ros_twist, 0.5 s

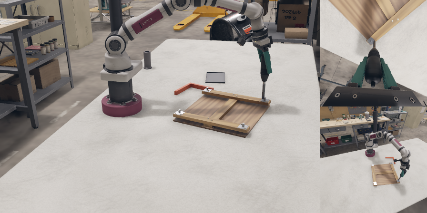R 575 176 923, 25 13 -96, -50 87 -2, 36. Camera 624 -1317 1419, -30 86 -41, 95 31 -4

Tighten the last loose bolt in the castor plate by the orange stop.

twist: {linear: {x: -0.020, y: 0.028, z: 0.004}, angular: {x: -0.23, y: -0.13, z: 0.00}}
gripper: {position: 0.026}
